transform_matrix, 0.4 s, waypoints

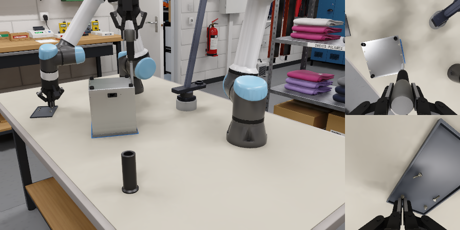R 514 -401 790, -4 -34 -94, 100 -2 -3, 2. L 339 70 1142, 1 1 -100, -81 59 -1, 34. Camera 964 1124 1275, -58 -74 -35, -79 62 0
right matrix: 0.009 0.999 -0.035 0.514 0.941 -0.021 -0.339 -0.401 -0.340 -0.030 -0.940 0.790; gripper: 0.002
left matrix: -0.585 -0.811 0.014 0.339 -0.811 0.586 0.007 0.070 -0.014 -0.007 -1.000 1.142; gripper: 0.034

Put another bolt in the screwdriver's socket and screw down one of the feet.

right matrix: 0.009 0.999 -0.036 0.514 0.941 -0.021 -0.338 -0.401 -0.339 -0.031 -0.940 0.788; gripper: 0.000
left matrix: -0.594 -0.804 0.016 0.339 -0.804 0.594 0.006 0.070 -0.014 -0.009 -1.000 1.138; gripper: 0.024
